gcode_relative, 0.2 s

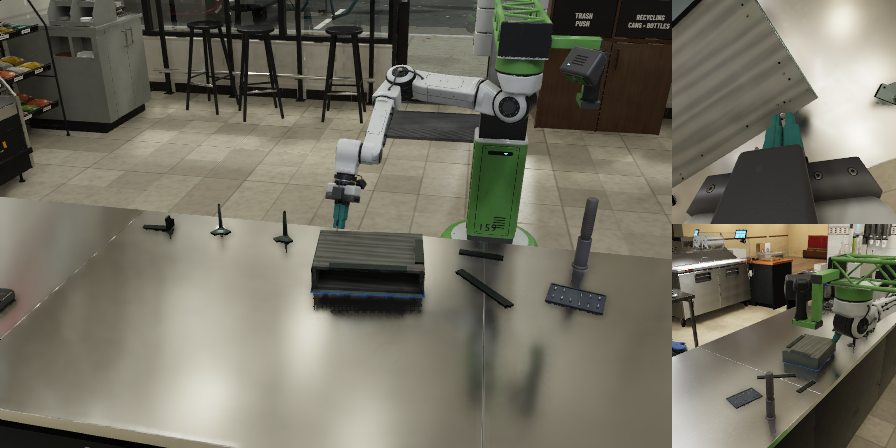R 617 -496 94, 41 -6 -91, -28 -96 -7, 6. Base. Camera 2297 -166 965, -87 -18 -45, -20 98 -1

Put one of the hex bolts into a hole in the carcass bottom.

G91 G1 X0.2 Y-0.5 Z0.2 A0.0 B0.0 C0.0 S20.9
